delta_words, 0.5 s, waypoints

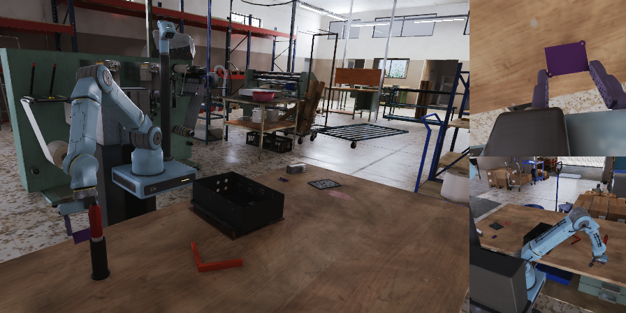R -432 493 846, 20 94 -28, -75 -4 -66, 54. Base. Camera 559, 1 28 96, 100 -4 0

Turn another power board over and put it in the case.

R left 6 down 1 away 7 tipaway 14 ccw 6 tipleft 14 close 1 B500500500
